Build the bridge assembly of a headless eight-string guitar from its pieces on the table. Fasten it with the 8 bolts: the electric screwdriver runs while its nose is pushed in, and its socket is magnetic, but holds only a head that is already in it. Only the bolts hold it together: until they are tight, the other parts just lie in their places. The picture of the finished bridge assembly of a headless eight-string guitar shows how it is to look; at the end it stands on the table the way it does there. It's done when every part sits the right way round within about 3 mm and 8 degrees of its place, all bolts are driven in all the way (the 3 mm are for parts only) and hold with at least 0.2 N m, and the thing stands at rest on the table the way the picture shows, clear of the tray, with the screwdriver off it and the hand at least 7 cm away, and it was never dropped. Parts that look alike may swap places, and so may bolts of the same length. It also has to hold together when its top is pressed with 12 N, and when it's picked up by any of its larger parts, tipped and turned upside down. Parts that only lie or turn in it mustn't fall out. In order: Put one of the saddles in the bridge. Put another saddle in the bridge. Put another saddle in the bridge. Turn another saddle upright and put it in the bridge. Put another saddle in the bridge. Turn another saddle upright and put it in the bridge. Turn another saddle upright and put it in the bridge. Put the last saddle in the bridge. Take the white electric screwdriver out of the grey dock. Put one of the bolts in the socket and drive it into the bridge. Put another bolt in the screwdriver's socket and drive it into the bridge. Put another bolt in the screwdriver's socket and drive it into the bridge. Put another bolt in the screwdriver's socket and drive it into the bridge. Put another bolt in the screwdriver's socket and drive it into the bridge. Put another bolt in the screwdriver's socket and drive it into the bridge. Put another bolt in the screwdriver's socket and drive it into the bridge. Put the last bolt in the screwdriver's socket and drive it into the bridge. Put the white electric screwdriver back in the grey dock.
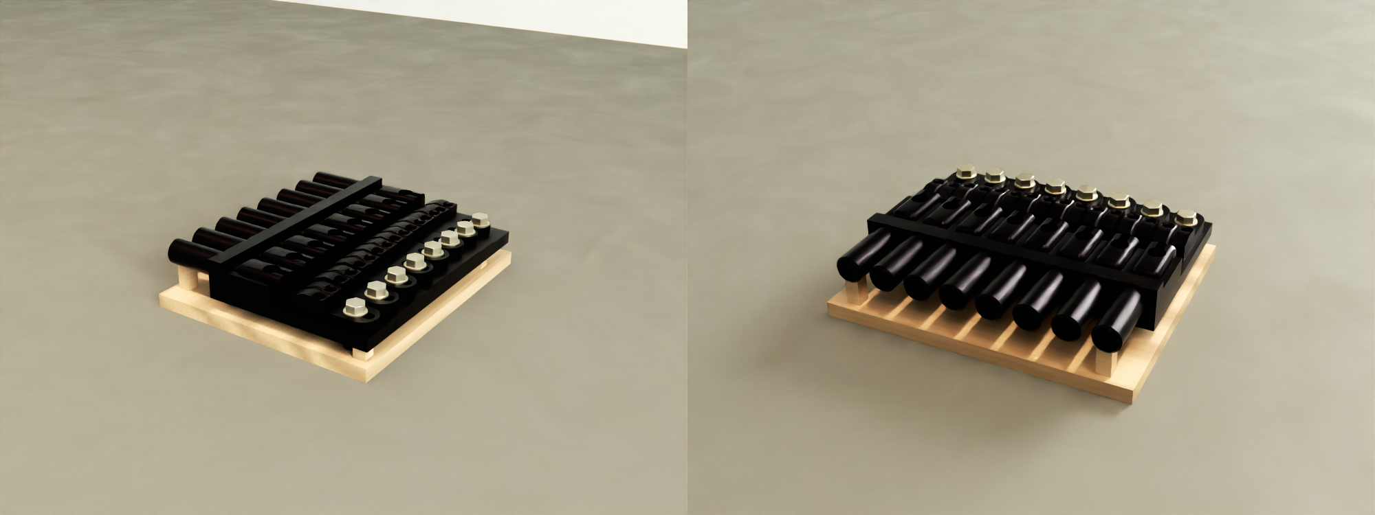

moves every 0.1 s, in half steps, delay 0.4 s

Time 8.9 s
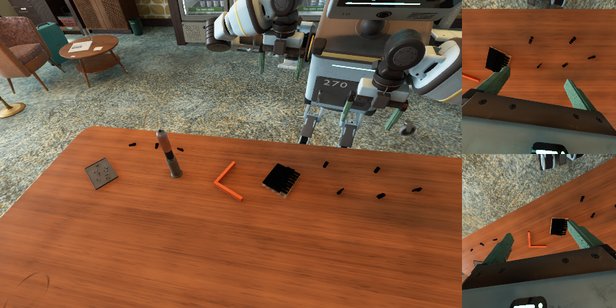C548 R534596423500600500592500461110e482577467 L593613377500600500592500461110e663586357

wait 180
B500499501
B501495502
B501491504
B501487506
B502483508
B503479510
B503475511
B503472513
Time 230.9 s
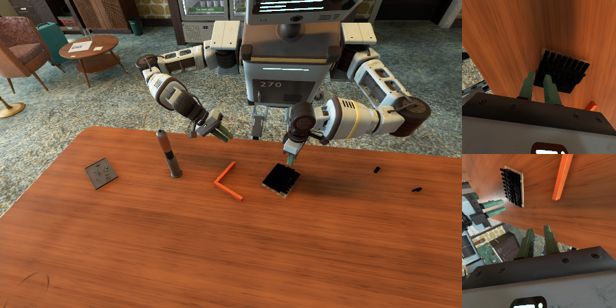C548 R489653406570571488430571512020e405610475 L554664382500600500446500416021e634612384

L604502477500476500500
L607504476500474500500
L608502474500474500500
L608502474501476498500
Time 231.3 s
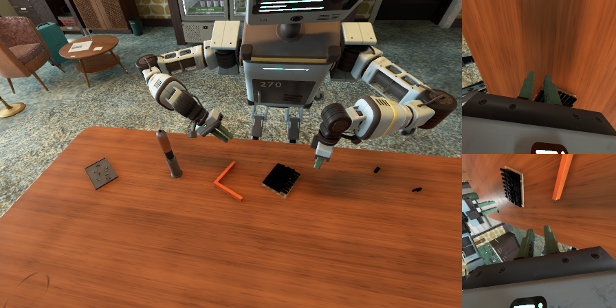C548 R489653406570571488430571512020e405610475 L577664377500600500463500407021e655611394

L606502474501476498500
L606502474500474500500
L606500474500474500500e547482558
L608500474500474500500
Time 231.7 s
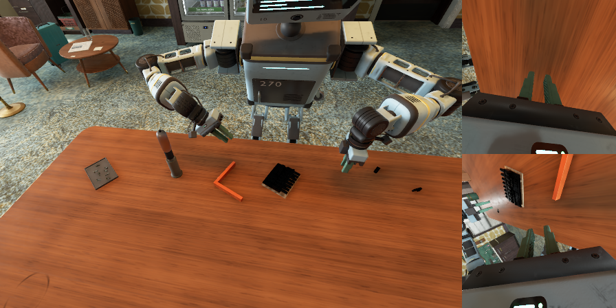C548 R489653406570571488430571512020e405610475 L600664373499600500481500402021e672609407

L605500475500476500500
L607502476501476498500
L606502474499476497500
L603512475498478499500
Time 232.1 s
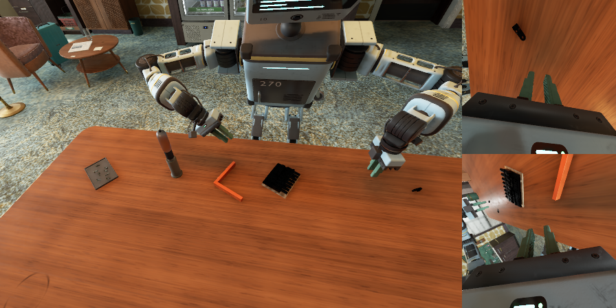C548 R489653406570571488430571512020e405610475 L623664367499600500500500400021e682606420

L600524477500482500500
L580538481500488500500
L555548487498494499500
L530546492
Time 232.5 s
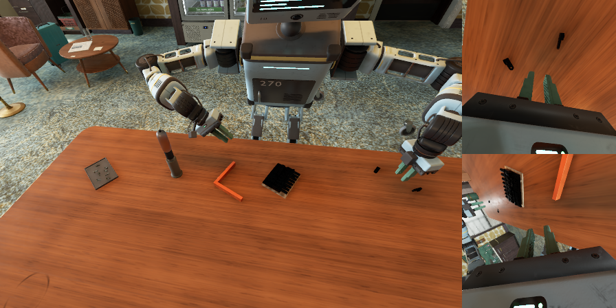C548 R489653406570571488430571512020e405610475 L646665362500600500518500402021e687605428

L512536497
L503526499
L500518500501498498500
L498512499
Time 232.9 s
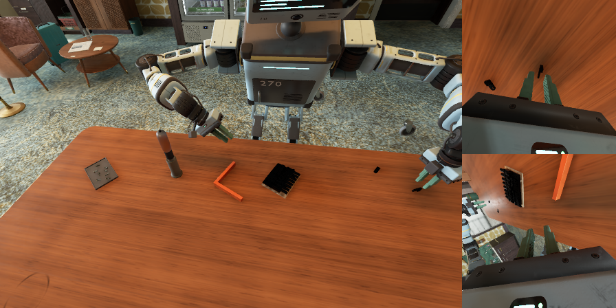C548 R489653406570571488430571512020e405610475 L661673359499600500525500403021e687606430

L498510499500500500500
hold
hold
hold
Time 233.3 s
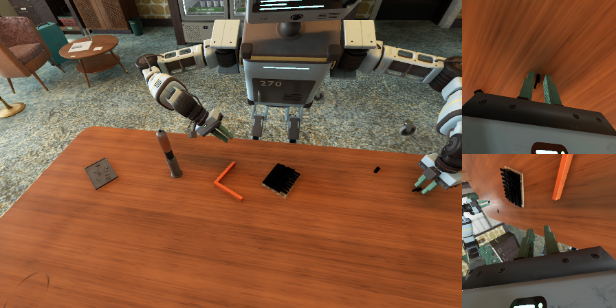C548 R489653406570571488430571512020e405610475 L662678358500600500526500403021e687607429

hold
hold
hold
hold
hold
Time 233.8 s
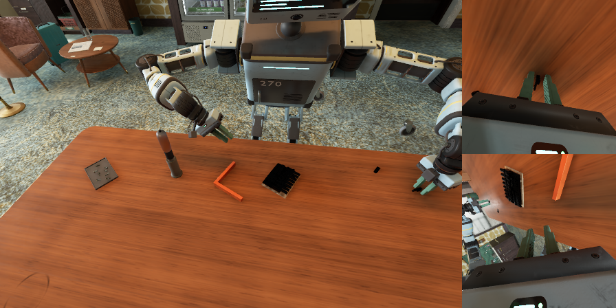C548 R489653406570571488430571512020e405610475 L662679358500600500526500403021e687608429

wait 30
L500500500500500500496
hold
L500500500500500500496
hold
L500500500500500500497
hold
L500500500500500500497
hold
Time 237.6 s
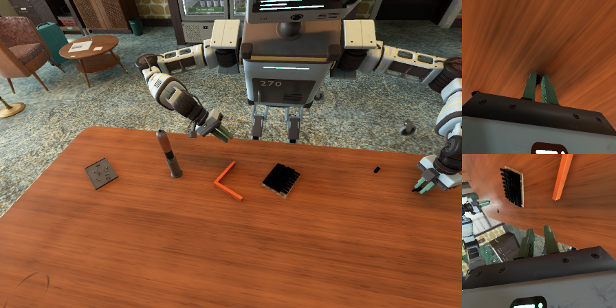C548 R489653406570571488430571512020e405610475 L662679358500600500526500403013e687608429

hold
hold
L500498500
L500488500
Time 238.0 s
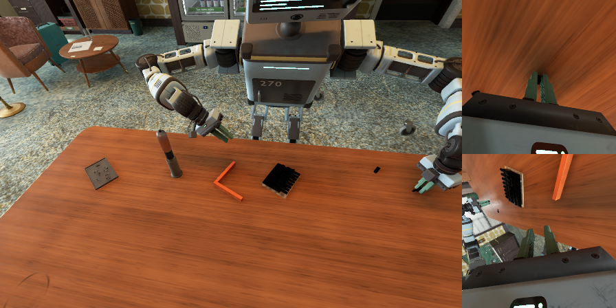C548 R489653406570571488430571512020e405610475 L662679358500600500526500403009e687608429

L497474501
L488456501499504502500
L473444500502514505500
L447442503501530512500
R504500497 L424450505500546518500
R514500494 L411464506498556521500e493492483
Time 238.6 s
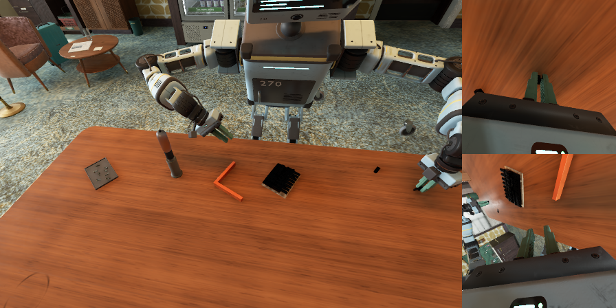C548 R489653406570571488430571512020e405610475 L662677358500600500526500403009e687607430

R532498484500500500507 L406476506497560525500
R556496472 L406482506494562526500
R576494459e522520413 L406486506491562527500
R592496453 L406486506489560528500
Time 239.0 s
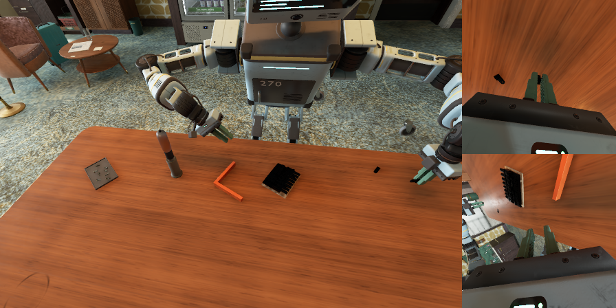C548 R489653406570571488430571512020e405610474 L649664359490600501500501400009e686605428

R597494451 L405486507486558529500e485504475
R600490450 L405486507482558529500
R598490450 L403486507479558530500
R597492451 L405488507477556529500
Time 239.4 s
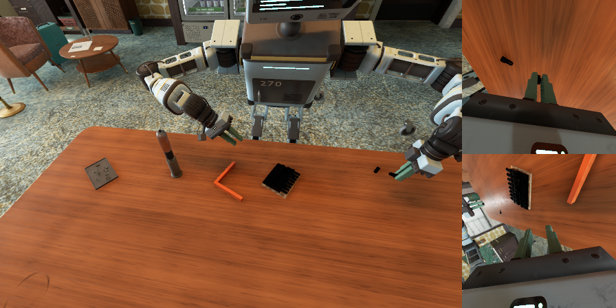C548 R502652399570571488430571512027e410615457 L629660360473596504456492411009e684607423

R597494451e571502412 L406486506474554530500
R597496451 L405484507472554531500
R597498451 L405486507470552530500
R598502454 L405492507469550532500
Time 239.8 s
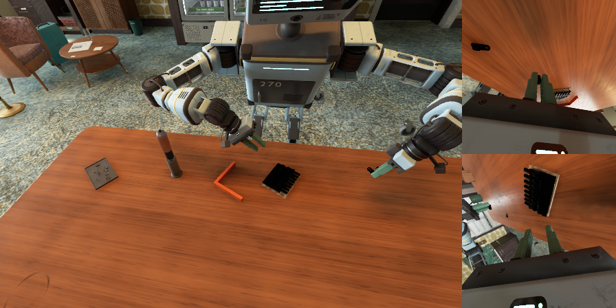C548 R521651390570571488430571512027e419618440 L611658361458590507429472435009e681607419

R594508457e584504441 L407496508467546531500
R585522463 L413504509473536524500
R569530473 L422512509481524517500
R547532485 L439518506488512510500e473516478
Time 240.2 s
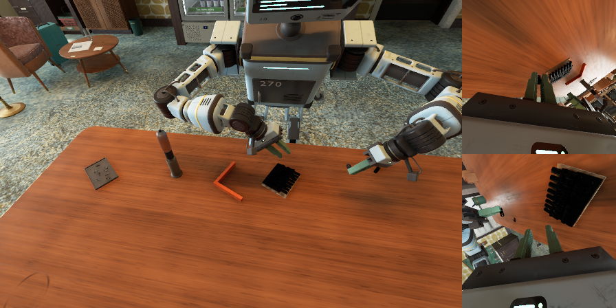C548 R545650379570571489430571512027e441619418 L588655363440580510420443481009e674613411

R529530492 L460522505496504505500
R519522494 L476518504
R512516497 L488514503
R508510497 L495506502
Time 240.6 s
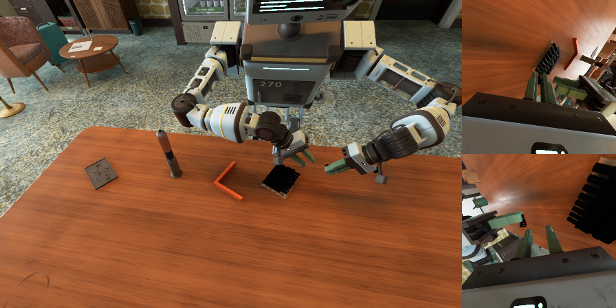C548 R562654372570571488430571512027e455621411 L570656364431571512430430510009e668619405

R507506499
hold
R500502500
hold
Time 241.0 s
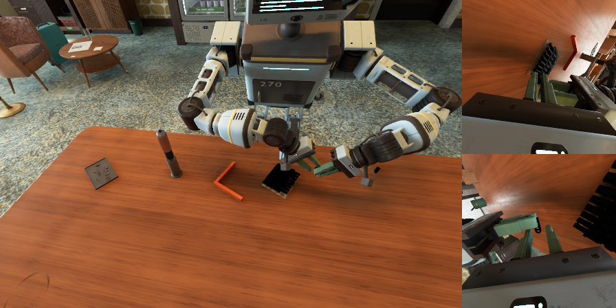C548 R566659371570571488430571512027e458623410 L565660365430570512430429512009e666620404

hold
hold
hold
hold
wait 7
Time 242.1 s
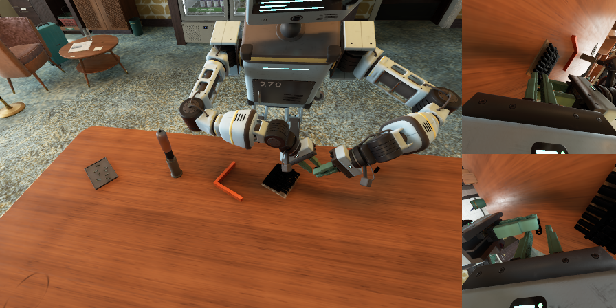C548 R567659371570571488430571512027e459624410 L565660365430571512430429511009e666620404

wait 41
R500500500501500498496
hold
R500500500500500500496
R500500500500500500496
R500500500500500500496
R500500500500500500496
R500500500500500500496
R500500500500500500496
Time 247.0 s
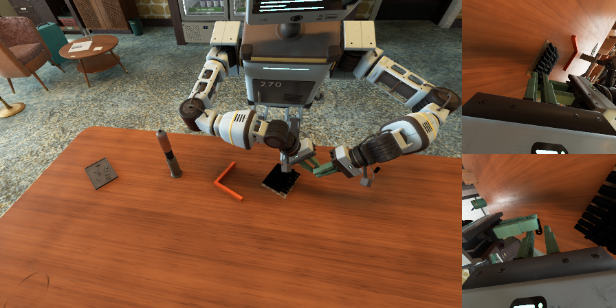C548 R567659371570570488431571512019e458624410 L565660365430571512430429511009e666620404

R500500500500500500497
hold
R500500500500500500497 L500500500500500500509
R500500500500500500497
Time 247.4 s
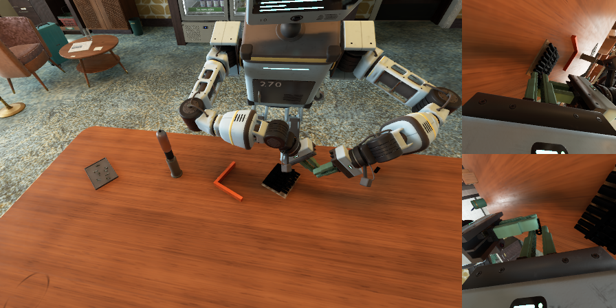C548 R567659371570570488431571512013e458624410 L565660365430571512430429511009e666620404

hold
R500500500500500500497
hold
hold
L503498499
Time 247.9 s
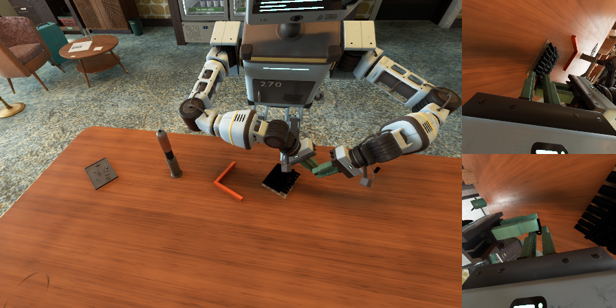C548 R567659371570570488431571512012e458624410 L565660365430571512430429511018e666620404

L511490496
L526480497498502499505
L554470499494504495500
R497498501 L577470506489508486500
R485494504 L597484516483516476500
R469494505497496505500 L607502527477524469500
R446502507488482521500e471468504 L608516534476526466500
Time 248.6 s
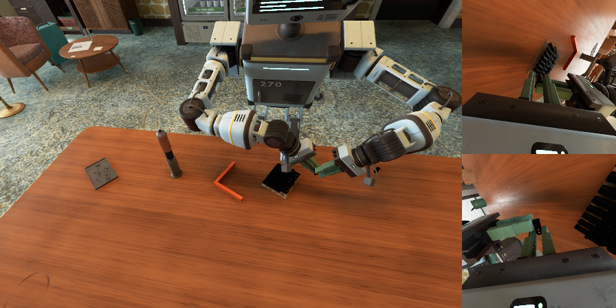C548 R567659371570570488431571512012e458624410 L569657365431571512430430513023e669618406

R431508509478466536500 L606526538479528465500
R427512509473452547500 L605530540480530464500
R426514511474442554500 L606532538483530463500
R424514510477436556500 L606532538485530462500
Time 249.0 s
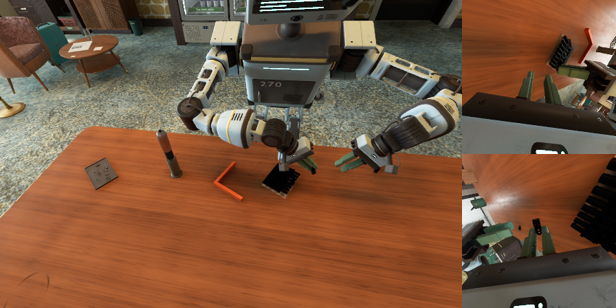C548 R562659371568572489428569509012e454621411 L590654369446584509421447531023e679611416

R423514507484434557500 L606532538487530463500
R422514509491432556500 L605532540489530463500
R426514511495434551500 L602532538492526467500
R431518509500450538500 L592532536495518478500
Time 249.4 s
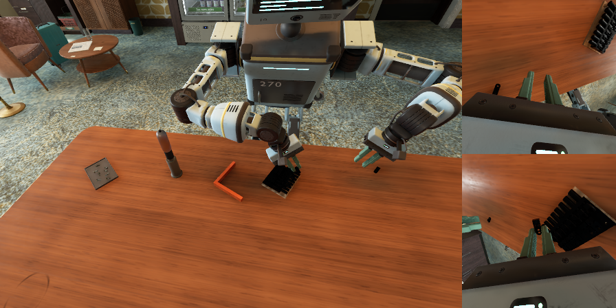C548 R546661374543590493414539468012e453610410 L612661377472596504420474554023e686607428

R442522505501468525500 L575532529499510488500
R462522504503484512500 L541530516
R483520503 L513526504
R494512499
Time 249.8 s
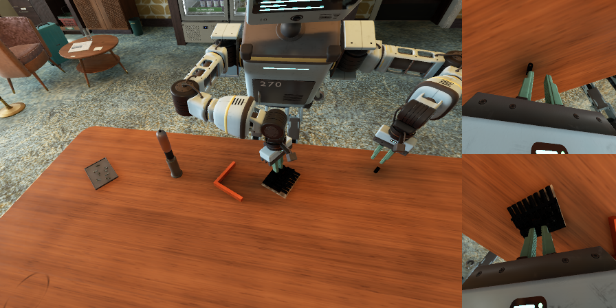C548 R530664375508600499431505428012e455603408 L634668386497600500429498571023e692603441

R498504499e500494500 L500504500
L499500502
hold
hold
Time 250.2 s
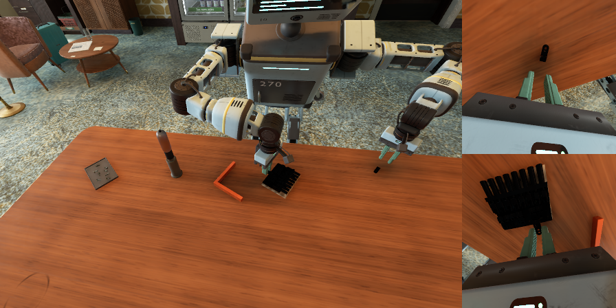C548 R523668376501600501439501421012e454604409 L642673389500600500431500573023e693601445

hold
hold
hold
hold
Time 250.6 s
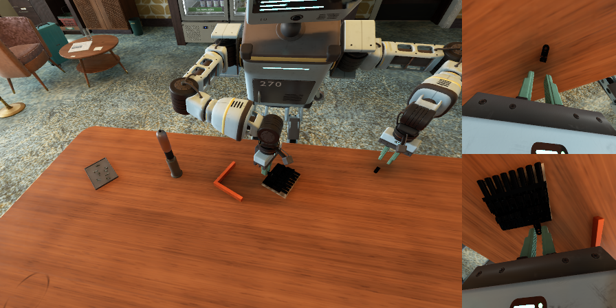C548 R523669376500600501439501421012e454603409 L642674389500600500431500573023e693601445

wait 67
R500502496 L495502496
R501504485 L489504490
R501508476 L478510481
R502510472 L467514471
R501512474 L465516467
R500512482 L470516474498498499500
R500510491 L478514481
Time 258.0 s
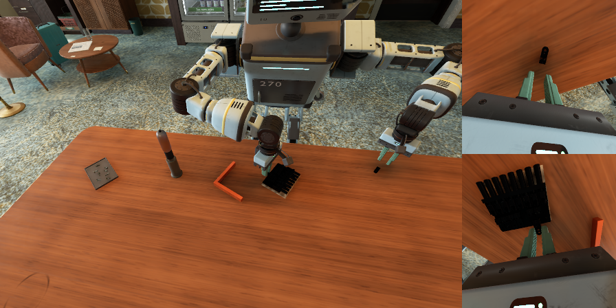C548 R523670374500600501439501421012e455604408 L641674388500600500431500573023e692603441

R500508496 L486510489
R501508498 L492508494e494500488
R500508500 L497510496
R500508500 L499506497
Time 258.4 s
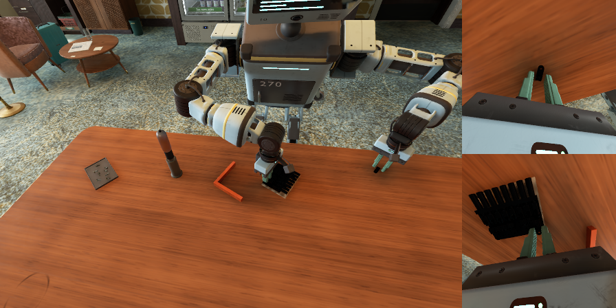C548 R523672369501600501439501421012e457605408 L634677382500600500431500572023e689607434

R500508500 L499504502
R500506500
hold
hold
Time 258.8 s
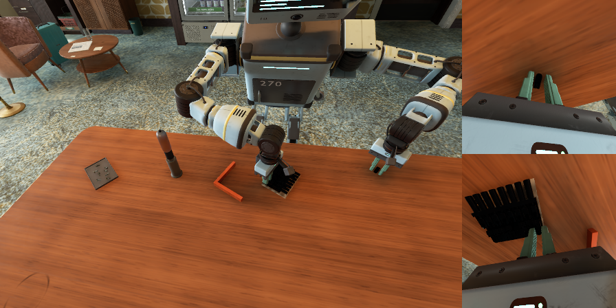C548 R523674369501600501439501421012e458606408 L632680380500600500431500572023e688608431

hold
hold
hold
hold
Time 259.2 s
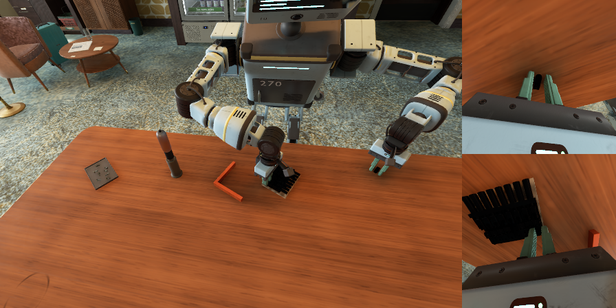C548 R523675369501600501439501421012e458606408 L632680380500600500431500572023e688608431

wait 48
R500500500500500500504 L500500500500500500496
hold
L500500500500500500496
hold
L500500500500500500496
hold
L500500500500500500497
hold
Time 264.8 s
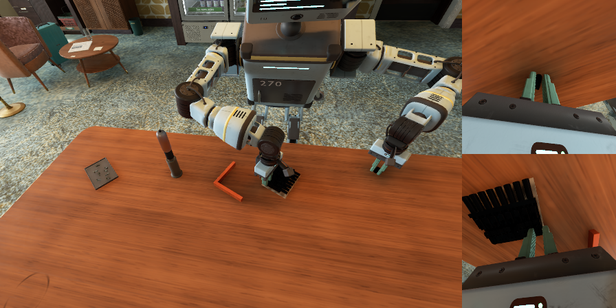C548 R523675369501600501439501421016e458606408 L632680380500600500431500572015e688608431

L500500500500500500497
R500492500 L500494500
R500480500500500500496 L500484500
R489458504 L494466499500502500500
R476438508 L485450499500504500500
R460428514 L461444499500512500500
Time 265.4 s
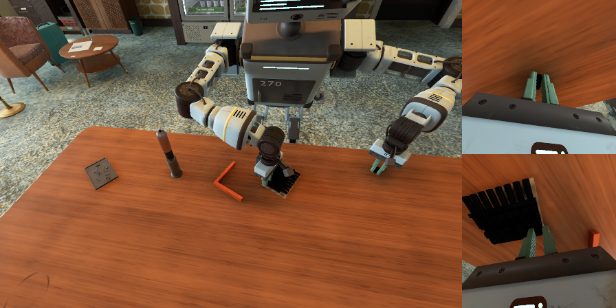C548 R523674369501600501439501421016e458606408 L632679380500600500431500572012e688608431

R443426521 L431450500502524501500
R431428524 L410464498500534500500e462510431
R425434526 L403480498500542500500
R422436529e434464548 L399490498500544500500
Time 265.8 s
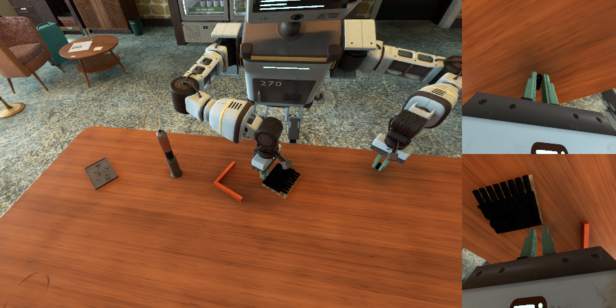C548 R520665370501600500439501421012e455602409 L630672380500600499432501574012e688607431

R421438531 L397496497500544500500
R421442531 L399500498500546500500
R418446531 L400502500500546500500
R418440527 L400500500500544500500
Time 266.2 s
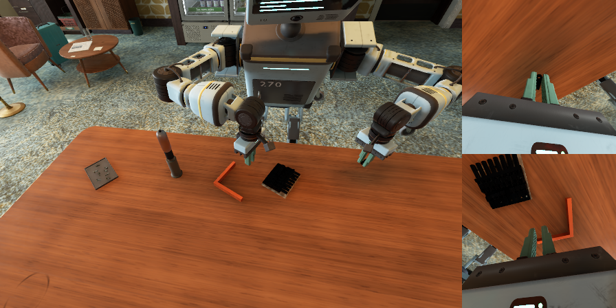C548 R503648376501600500439501421012e438593418 L608665380500600500458500591012e678610414

R418442527 L398500499500544500500
R420442528 L399498498500544500500
R423440530 L399498498499546502500e407502448
R423438530e468482558 L399498498499546502500
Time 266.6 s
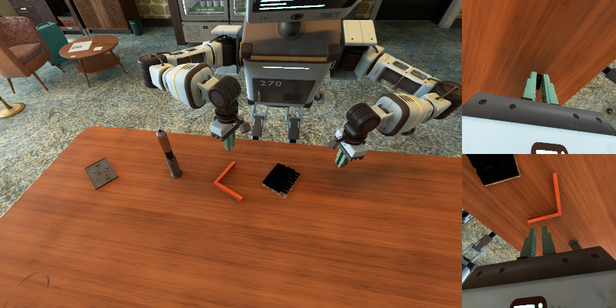C548 R485635383501600500439501421012e425588431 L586665379500600500490500600012e661614399

R422440529 L398498499500544500500
R425442526 L395496496500544500500
R432454525 L399504498500544500500
R448462519 L402504497499538502500
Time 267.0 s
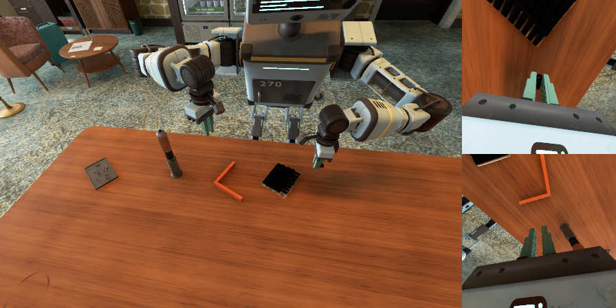C548 R468623389501600500439501421012e417585443 L565665379500600500524500597012e641615387

R467476513 L407508499499530502500
R484488506 L425516499499520502500
R495496502 L445522500499510502500
L467524500
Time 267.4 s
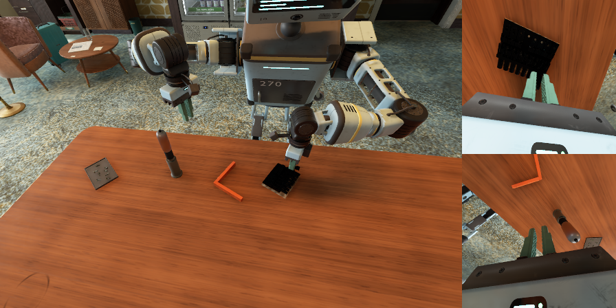C548 R454612394501600500439501421012e412583453 L542665378500600500553500585012e619615382

L485524499
L496520498500500500500
L500514500
hold
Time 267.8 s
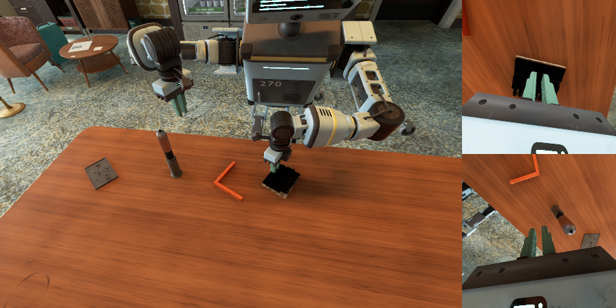C548 R452610395501600500439501421012e412583454 L530669378500600500561500579012e607616382

hold
L500500500
hold
hold
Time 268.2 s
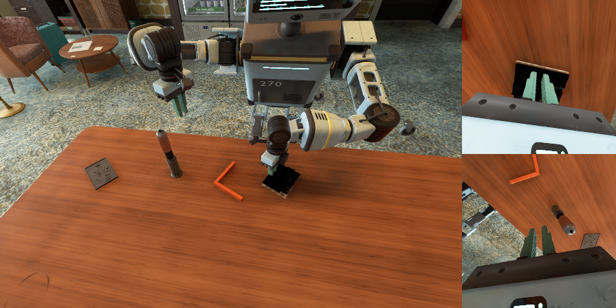C548 R452610395501600500439501421012e412583454 L529672378500600500561500579012e606618383

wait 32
L500502500
hold
L500504500
L500506500
L500508500
L500508500
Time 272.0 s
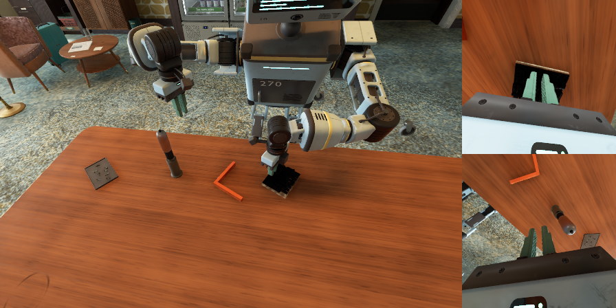C548 R452610395501600500439501421012e412583454 L529672378500600500561500579012e606618383

L500506500
L500504500
hold
L500502500
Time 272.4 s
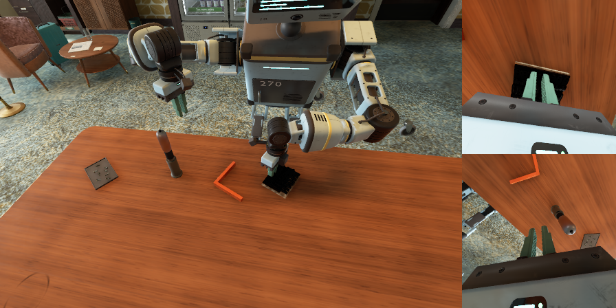C548 R452610395501600500439501421012e412583454 L529674378500600500561500579012e606619383

hold
hold
hold
hold
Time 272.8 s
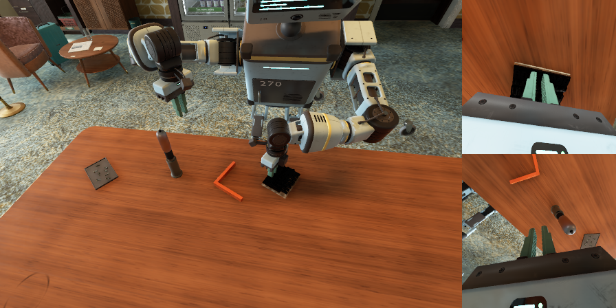C548 R452610395501600500439501421012e412583454 L529674378500600500561500579012e606619383

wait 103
L500500500500502500504
hold
L500496500
L500484500
L498466499500492500540
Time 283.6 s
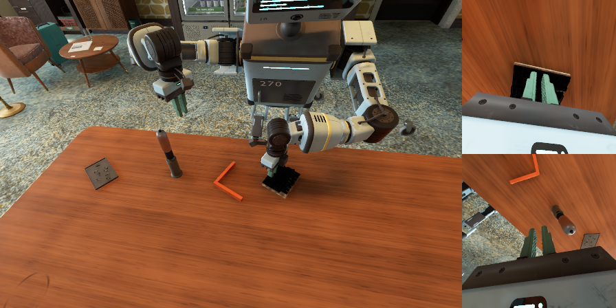C548 R452610395501600500439501421012e412583454 L529675378500600500562500579015e606619383

L495444497500474500540
L491432496500454500532
L487432494500434500500
L487436494500420500500
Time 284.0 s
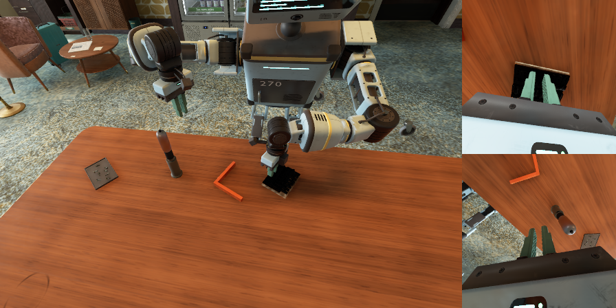C548 R452610394501600501439501421012e412583454 L529671378499600500560500580030e606618383

L486436493500416500500
L485438495500414500500e479458497
Re501496503 L483438494500414500500e481444498
L484440492500414500500
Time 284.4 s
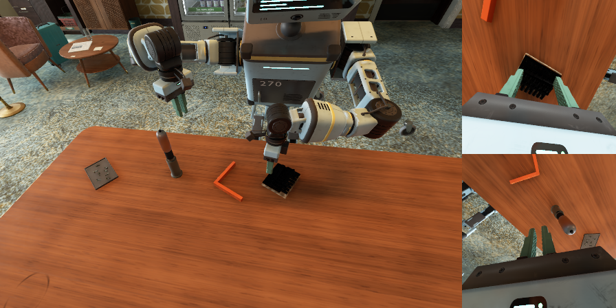C548 R452610395501600501439501421012e412583454 L527657376499600500519500598062e604611382

L482438491500414500500e479442503
L482440491502414501500e479436506
L482438491500414500500
L482438491500414500500
